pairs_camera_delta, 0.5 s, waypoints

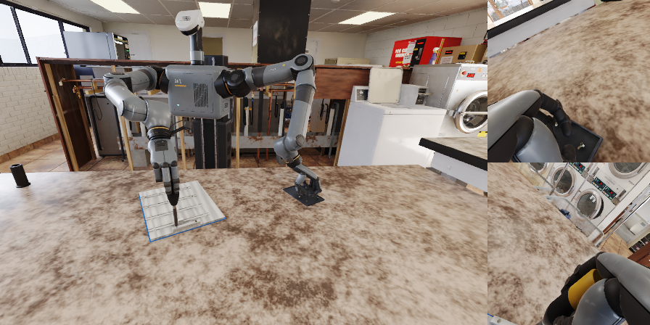R -209 67 656, 1 94 35, 33 33 -88, 27, tips 17 27 123, 26 70 125, 6 70 124, -14 42 56. L 253 136 903, -7 99 14, -100 -7 -2, 1, tips 17 -34 108, 25 -59 109, 6 -44 74, -13 -40 67. Base. Camera 1245, 2 -92 -38

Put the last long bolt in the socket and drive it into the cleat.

R: position x=+3 y=-2 z=+2 grip=-15 thumb thumb_x=+4 thumb_y=+33 thumb_z=-13 index index_x=+0 index_y=-17 index_z=-5 middle middle_x=-1 middle_y=-16 middle_z=-6 ring ring_x=+0 ring_y=+0 ring_z=+0 | L: position x=+0 y=+0 z=+0 grip=-1 thumb thumb_x=+0 thumb_y=+0 thumb_z=+0 index index_x=+0 index_y=+0 index_z=+0 middle middle_x=+0 middle_y=+0 middle_z=+0 ring ring_x=+0 ring_y=+0 ring_z=-1
